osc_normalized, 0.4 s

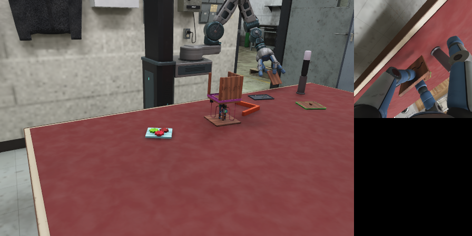R 440 -306 857, 1 -64 -77, 1 -77 64, 0, tips 0 -6 157, 98 0 156, 0 13 158, -97 0 156. Base. Camera -848 -1419 1169, 47 81 -36, 87 -49 2

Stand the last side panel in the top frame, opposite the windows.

[0.004, -0.169, 0.253, 0.000, 0.000, 0.000, 1.00, 0.000, 0.000, 0.000, 0.000, 0.000, 0.000, 0.000, 0.000, 0.000, 0.000, 0.000, 0.000, 0.000, 0.000, 0.000]
